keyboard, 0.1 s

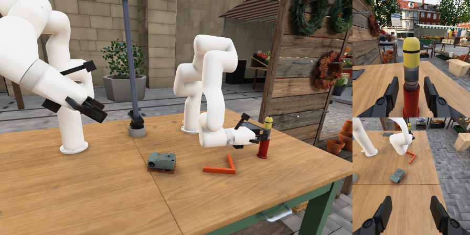R -217 170 522, 71 63 32, 41 0 -91, 73. L 393 363 822, 98 -1 20, 20 -1 -98, 50. Camera 480, 1 33 94, 100 -3 0

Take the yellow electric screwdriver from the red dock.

L> d7 w2
